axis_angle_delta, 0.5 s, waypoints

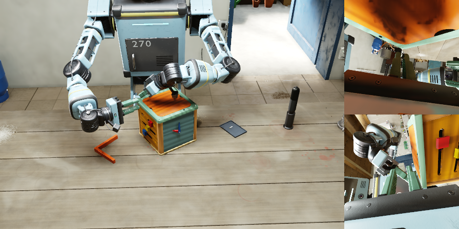R 512 -62 242, -52 85 1, -1 1 -100, 24. L 414 -39 231, -37 -65 -66, 88 -48 -2, 6. Base. Camera 1756 80 1049, -82 1 -57, 2 100 -2

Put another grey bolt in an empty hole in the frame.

right rotation: 0.65 0.74 -0.18 0.5
left position: -0.6 -1.3 -0.9; gripper: 0.0
base: 0.0 0.0 0.0
